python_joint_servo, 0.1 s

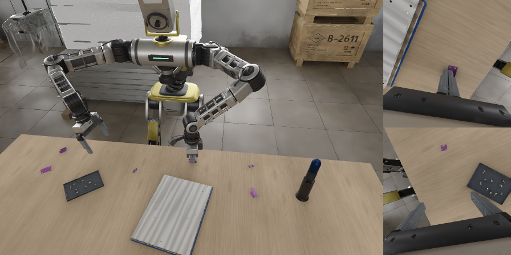R joints 85 61 -94 107 -86 70 -36, 431 -227 871, 4 25 -97, 99 -17 0, 110. L joints 96 41 -126 108 -96 58 -12, 398 186 780, 0 0 -100, -98 -19 0, 0. Torso joints 375. Base. Camera 1143 332 1590, -76 -15 -63, -17 99 -3
right.servo_j([1.479, 1.059, -1.643, 1.867, -1.506, 1.227, -0.622])
right.gripper.move(0.110)
left.servo_j([1.679, 0.709, -2.200, 1.884, -1.673, 1.013, -0.205])
left.gripper.move(0.000)
torso.move(0.375)
base.move(0.000, 0.000, 0.000)

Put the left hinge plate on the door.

pass
